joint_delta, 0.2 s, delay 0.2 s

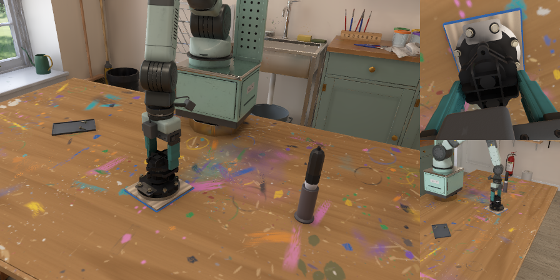R joints -7 46 3 114 -7 20 30, 432 43 92, 1 1 -100, -25 -97 -1, 73. Camera 1057 463 545, -80 -37 -47, -43 90 3

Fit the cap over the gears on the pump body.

R495501498505500497503490
